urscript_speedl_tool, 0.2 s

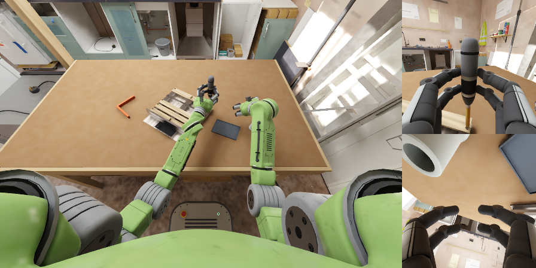R 232 558 529, 0 67 74, -92 29 -26, 30, tips 18 -23 131, 18 23 131, -18 23 131, -18 -23 131. L 48 491 576, 34 -2 94, 94 -1 -34, 23, tips 19 20 145, 18 -20 146, -18 -20 146, -18 20 145. Base. Head 0 58. Camera 1428, 0 85 53, 100 0 0

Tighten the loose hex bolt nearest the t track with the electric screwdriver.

speedl(in_tool([0.000, 0.000, 0.000, 0.00, 0.00, 0.00]), a=5) # right
rq_move(194) # right
set_thumb([0.000, 0.000, 0.000]) # right
set_index([0.000, 0.000, 0.000]) # right
set_middle([0.000, 0.000, 0.000]) # right
set_ring([0.000, 0.000, 0.000]) # right
speedl(in_tool([-0.016, 0.002, 0.000, 0.00, 0.00, 0.00]), a=5) # left
rq_move(238) # left
set_thumb([-0.006, -0.001, 0.000]) # left
set_index([0.000, 0.000, 0.000]) # left
set_middle([0.000, 0.000, 0.000]) # left
set_ring([0.000, 0.000, 0.000]) # left
set_base([0.000, 0.000, 0.00])
set_head([0.00, 0.00])
